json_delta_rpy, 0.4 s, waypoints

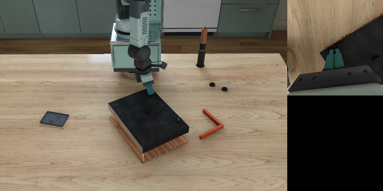R 333 74 117, -4 22 -98, 98 18 0, 6. Camera 1460 63 1033, -77 -1 -64, -1 100 -1

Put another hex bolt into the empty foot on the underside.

{"arm": {"position": {"x": -1.1, "y": -0.1, "z": -1.1}, "grip": 0.00}}
